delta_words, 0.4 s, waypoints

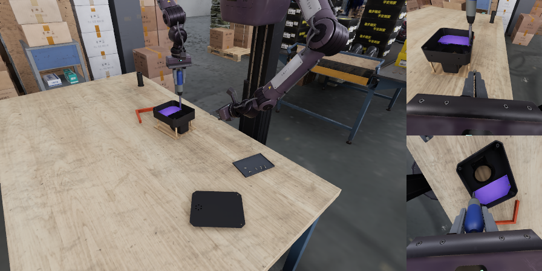R -112 400 1078, -1 100 2, -91 0 -41, 30. L 50 511 967, -69 41 60, 65 0 76, 2. Base. Camera 1394, 1 55 83, 100 -1 0

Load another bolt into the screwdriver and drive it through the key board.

R down 6 tipaway 0 close 30 L right 0 tipaway 0 open 3 B500500500
